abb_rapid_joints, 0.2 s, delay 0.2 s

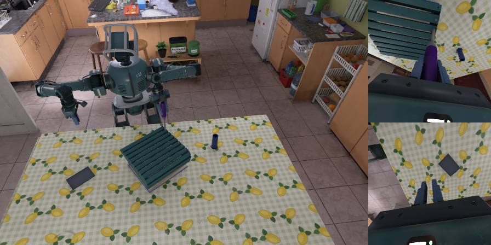R joints 134 67 -107 103 -68 109 -43, 390 -351 351, 0 0 -100, 99 -17 0, 14. L joints 115 35 -87 106 -88 101 -93, 464 138 345, 36 11 -93, -30 95 0, 31. Torso joints 344. Base. Camera 1519 -70 1283, -69 22 -70, 32 95 -2
T_ROB_R: MoveAbsJ [133.9,66.9,-106.7,102.6,-67.9,109.5,-43.2], vmax, fine, tool0;
T_ROB_R: g_MoveTo 13.8;
T_ROB_L: MoveAbsJ [114.9,35.1,-86.6,105.6,-87.6,100.7,-93.0], vmax, fine, tool0;
T_ROB_L: g_MoveTo 30.5;
Set_torso [344.1];
Set_base [0.0,0.0,0.0];

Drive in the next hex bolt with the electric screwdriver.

T_ROB_R: MoveAbsJ [133.9,66.8,-106.7,102.6,-67.9,109.4,-43.2], vmax, fine, tool0;
T_ROB_L: MoveAbsJ [114.1,35.6,-86.9,105.6,-88.3,100.0,-94.0], vmax, fine, tool0;
T_ROB_L: g_MoveTo 0.8;
